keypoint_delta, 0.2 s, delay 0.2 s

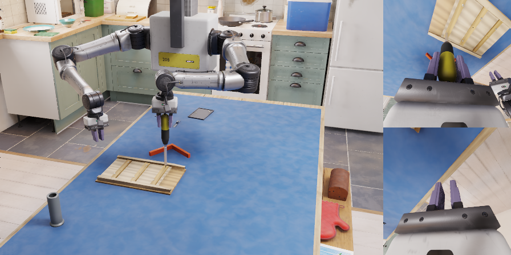R -415 798 1671, 6 99 -9, -83 0 -56, 16. L -103 650 1495, -1 100 -4, -100 -1 3, 32. Base. Camera 877, 0 41 91, 100 0 0

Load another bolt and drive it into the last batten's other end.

R500500499 L500506499532500499468499501 B500500500
